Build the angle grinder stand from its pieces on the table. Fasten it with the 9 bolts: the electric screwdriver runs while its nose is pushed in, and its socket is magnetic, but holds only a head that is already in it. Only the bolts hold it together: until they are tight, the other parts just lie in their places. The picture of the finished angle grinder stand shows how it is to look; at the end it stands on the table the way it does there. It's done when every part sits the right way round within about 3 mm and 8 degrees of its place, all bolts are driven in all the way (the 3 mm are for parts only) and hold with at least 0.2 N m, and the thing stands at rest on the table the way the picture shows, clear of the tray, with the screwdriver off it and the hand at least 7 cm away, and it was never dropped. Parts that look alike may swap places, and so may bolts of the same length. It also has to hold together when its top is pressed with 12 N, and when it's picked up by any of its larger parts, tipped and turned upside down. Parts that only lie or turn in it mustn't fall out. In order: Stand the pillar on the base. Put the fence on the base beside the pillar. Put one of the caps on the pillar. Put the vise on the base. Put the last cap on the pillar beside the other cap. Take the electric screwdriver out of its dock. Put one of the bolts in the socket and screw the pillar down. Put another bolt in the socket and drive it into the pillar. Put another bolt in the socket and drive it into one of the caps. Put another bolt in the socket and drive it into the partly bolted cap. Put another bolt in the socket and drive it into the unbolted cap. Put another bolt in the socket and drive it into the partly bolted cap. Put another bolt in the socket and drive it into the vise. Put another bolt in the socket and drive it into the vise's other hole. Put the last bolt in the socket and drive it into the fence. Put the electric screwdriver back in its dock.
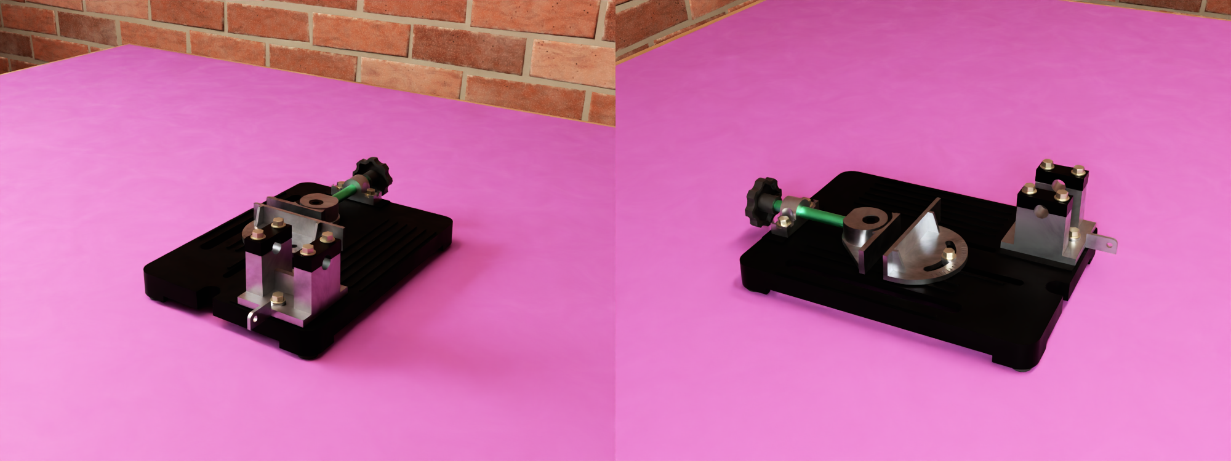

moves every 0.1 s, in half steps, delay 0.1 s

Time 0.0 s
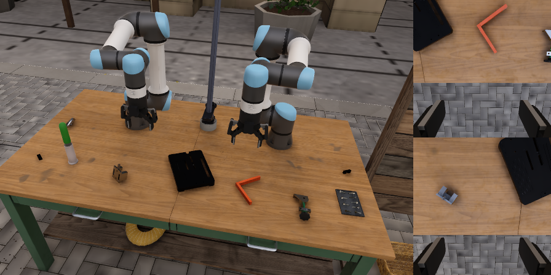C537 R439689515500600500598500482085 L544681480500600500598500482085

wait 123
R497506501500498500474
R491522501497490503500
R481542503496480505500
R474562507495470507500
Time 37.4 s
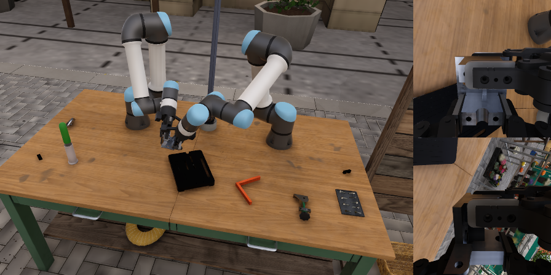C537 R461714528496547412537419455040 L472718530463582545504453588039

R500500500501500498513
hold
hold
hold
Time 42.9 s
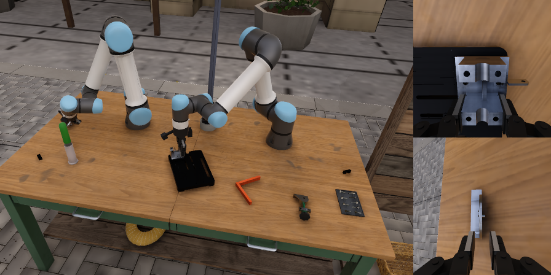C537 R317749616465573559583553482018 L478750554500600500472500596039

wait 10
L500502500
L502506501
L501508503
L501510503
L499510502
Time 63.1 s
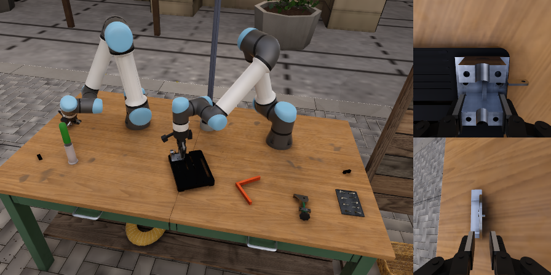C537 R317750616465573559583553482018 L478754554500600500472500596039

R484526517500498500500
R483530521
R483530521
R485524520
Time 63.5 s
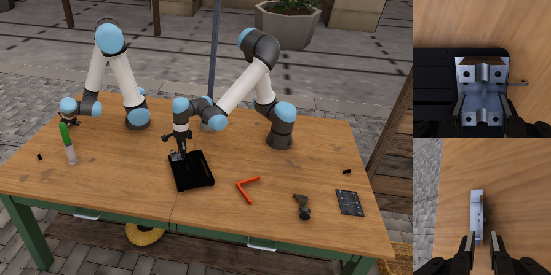C537 R314754620465574558583553483018 L478754554500600500472500596039

R491518516
R494510509
R496508505
R498506506
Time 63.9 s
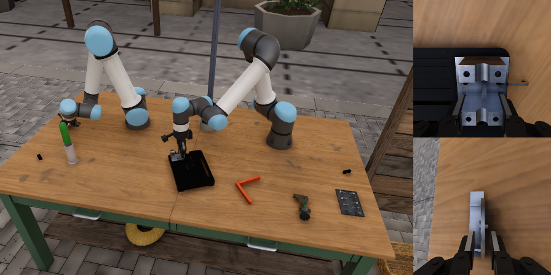C537 R312759623465573558583553483018 L478754554500600500472500596039

hold
hold
R500500500500500500482
hold
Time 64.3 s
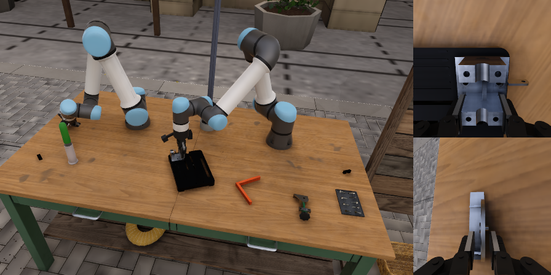C537 R312759624465573558583553483018 L478754554500600500472500596039

hold
hold
hold
hold
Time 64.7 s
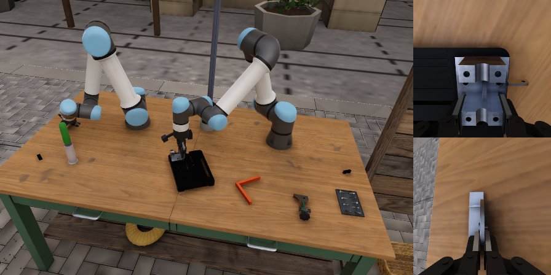C537 R312759624465573558583553483004 L478754554500600500472500596039

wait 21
L502500501501500498515
R501494498 L502500501501500498510
R501488498
R501474498498504499500
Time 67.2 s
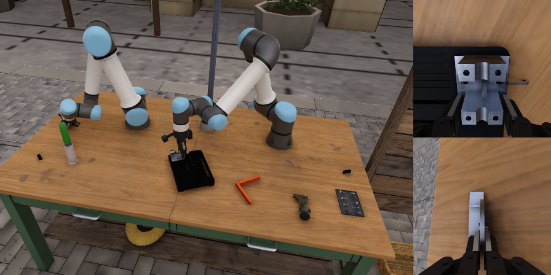C537 R312758623465573558583553483004 L478754554500600501472500596049

R503460497498508499500
R522452489496524500500 L500498500
R544452481496542500500 L500494500
R566454470495554502500 L500486500
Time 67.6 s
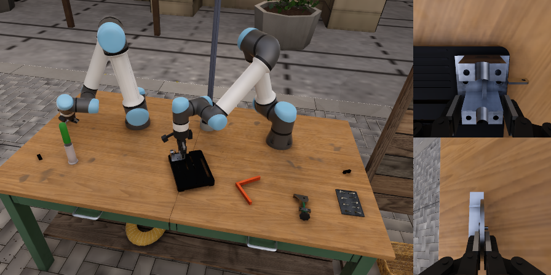C537 R317749621475575562578553468004 L478754554501600500472500596049

R581458464495560502500 L500480500
R591464461496562505500 L498472499
R596470461499562508500 L498466499
R596476461501562509500 L496456500500512504500
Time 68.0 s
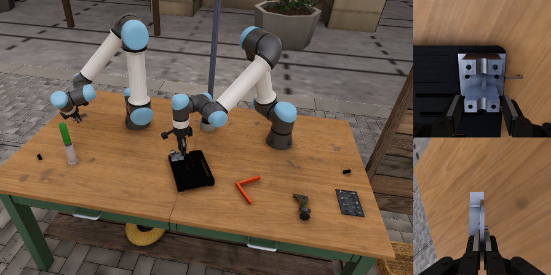C537 R335741613498576565553556437004 L478748554500600500472500596049

R594480460503560510500 L490448503501528509500
R594482458504560510500 L479444504502540512500
R596484454506560511500 L465444506503550514500
R594484454507560509500 L456448508500554515500
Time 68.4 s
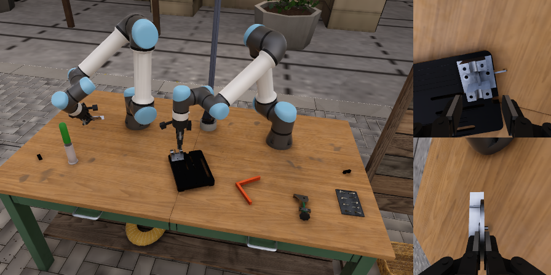C537 R356737604519575564516562423004 L473736555492600502500498600049

R593480456510560508500 L450450512500554517468
R594480458512560507500 L447452513497554518500
R595480456512562507500 L445452514496554520500
R591482455513562505500 L443456514494552519500
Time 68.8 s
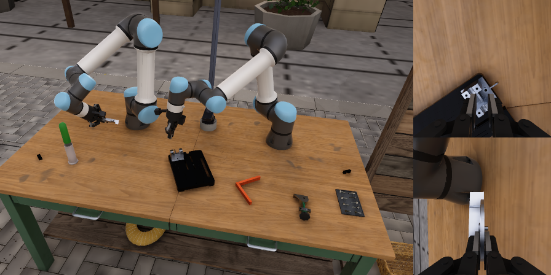C537 R374734595537572558483567428004 L464726558482598505536502593018

R591482455514562502500 L443456514492552520500
R591484455516562498500 L445458514492552520500
R591486457517562494500 L447458513490550520500
R586486457517562490500 L452464513490544520500
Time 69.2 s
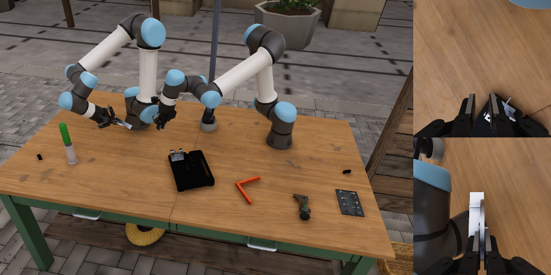C537 R394730586559567545453573451004 L451717561471595509568514572017

R582486457516560487500 L457470511491536516500
R575484459517558483500 L466476510493528512500
R571482462517558479500 L475480507494522510500
R564484463515554478500 L486488503497512507500
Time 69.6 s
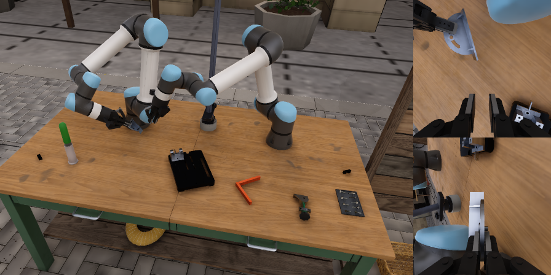C537 R413726576582554520447584488004 L442710564463592511583527549017

R557486467515548478500 L494496500499504504500
R545490473512538481500
R533492481509528484500
R520494489504518489500
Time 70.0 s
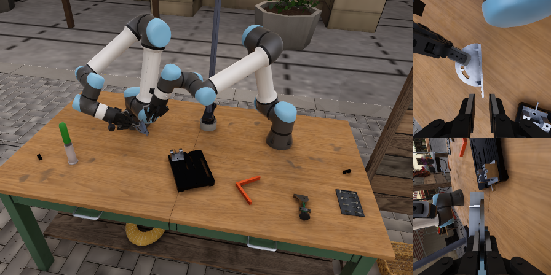C537 R423723570591541500459591509004 L441710564462592511583529547017

hold
hold
hold
hold
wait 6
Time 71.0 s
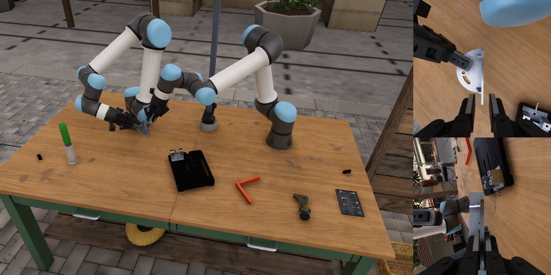C537 R424723570592539497461591511004 L442710564462592511583529547017

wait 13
L497508501
L495518502
L490530503
L485538505
L483544504499500502500
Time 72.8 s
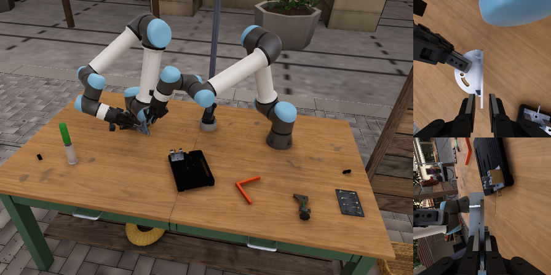C537 R424723570592539497461591511004 L440713564462592511583529547017

L481544503
L486532503
L491520501
L496510500
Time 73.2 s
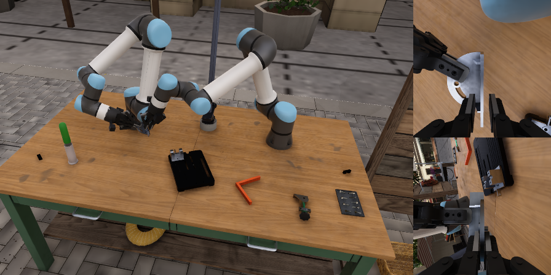C537 R424723570592540497461591511004 L437722565461591511583530547017

L497510503
L497506503
hold
hold
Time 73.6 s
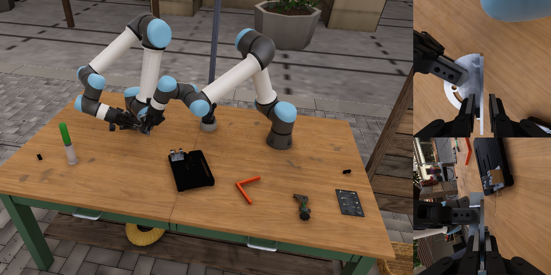C537 R424723570592539497461591511004 L436724565461591511583530547017

L500500500500500500483
hold
hold
hold
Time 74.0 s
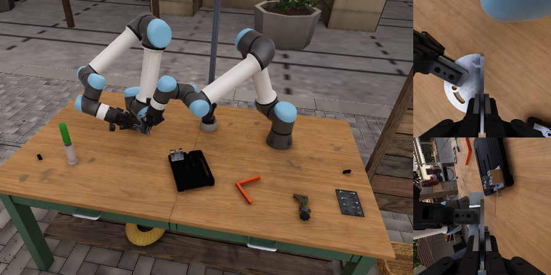C537 R424723570592539497461591511004 L436724565461591511583530547003

hold
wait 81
R500500500500500500514
R500500500500500500511
hold
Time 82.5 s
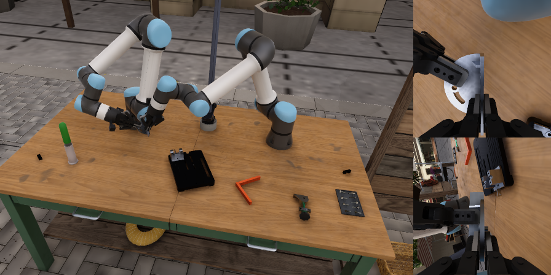C537 R424723570592540497461591511019 L436724565461591511583530547003

hold
hold
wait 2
R496498500
R488494502
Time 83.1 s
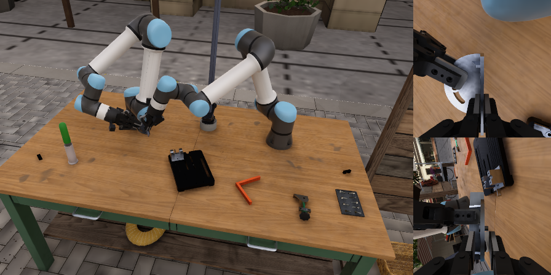C537 R424723570592540497461591511017 L436724565461591511583530547003

R476488501
R463484500
R447478503495496502500
R431472505487494506500
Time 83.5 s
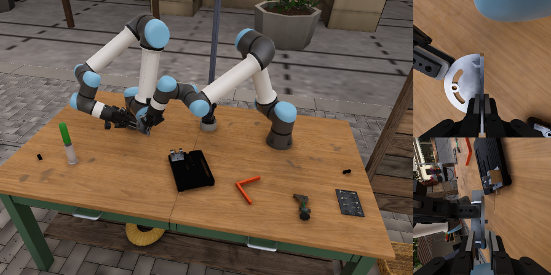C537 R416719570591540497460591509017 L436724565461591511583530547003

R419472515475486514500 L508502497496506499500
R412478527462478519500 L516504491494512498500
R410484537456474523500 L525506486491520496500
R410492541455472525540 L533508481489526496500
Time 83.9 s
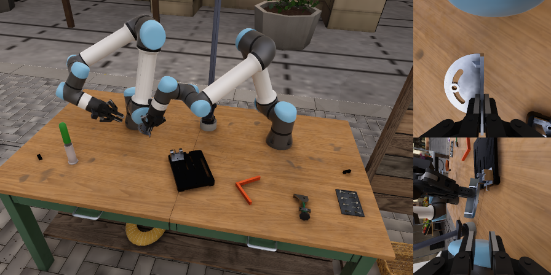C537 R397714575586551496449584481017 L439725563463592510587530538003

R406502536457468528500 L542510476484534496500
R402512523458464529500 L550514473483538493500
R399520511460462529500 L554516472483542493500
R398524502462462530500 L557516471484544491500
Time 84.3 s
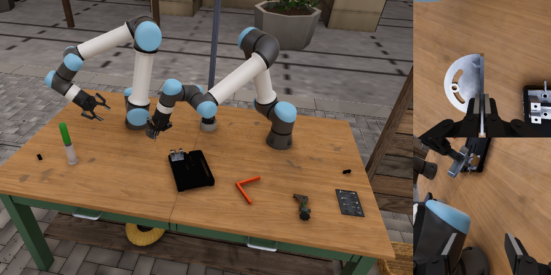C537 R376716581574567497443560444057 L449728558469595509595530509003

R398528496464460531500 L556514469482546491500
R400534490466458532500 L557514467482546491500
R400536486468456532500 L558514467485544490500
R400534481469456533500 L558514469487546490500
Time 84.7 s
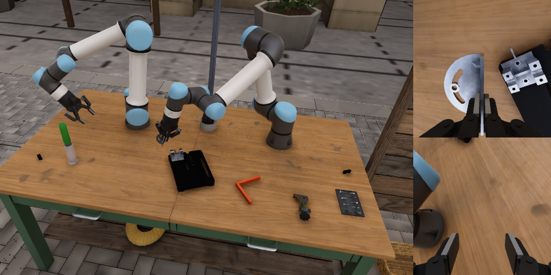C537 R354723579558581498455530416057 L462731550477597506593524472003

R401534479473454534500 L558516469487546488500
R403536478476452533500 L556516469489546489500
R403536472478450532500 L556518469489546489500
R403538468478448532500 L555520470489548489500
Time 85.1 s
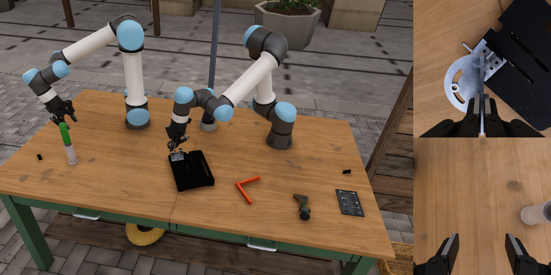C537 R333730575539592499484506402057 L474735544486599504579514440003

R408540461481448531500 L555522470491548490500
R412540456485448531500 L555524470492548488500
R416542451488448530500 L551526471494546489500
R422546447489446528500 L547530474494544489500
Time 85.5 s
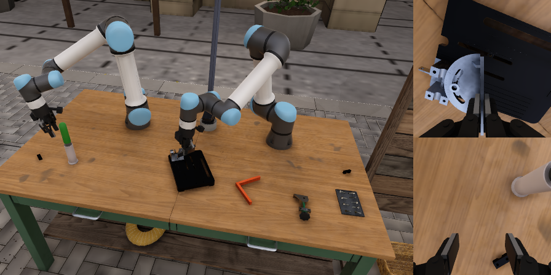C537 R313739566519598500523495403057 L486740537494600502553505415003

R429546446491450527500 L538534481496540490500
R435540446495454524500 L527534487497534492500
R448532458496462520500 L512532492498524495500
R463524468498472514500 L503528497497512497500
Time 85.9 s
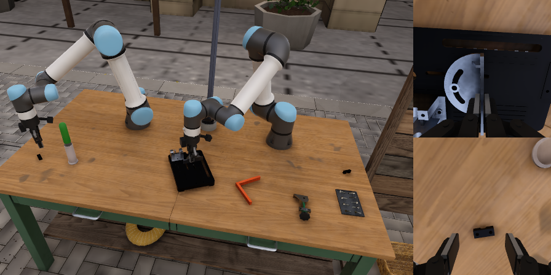C537 R299747556504600500554498416057 L492747534500600500530500405003

R481514482499484508500 L500518500499504497500
R495508491 L500506500
R499500497499498504500
hold
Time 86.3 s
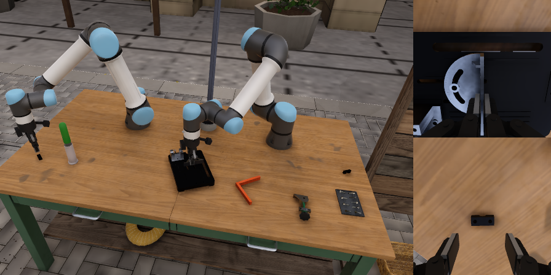C537 R297749554500600500560500420057 L492750534501600500528500404003

hold
hold
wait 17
L499502502
L497506501
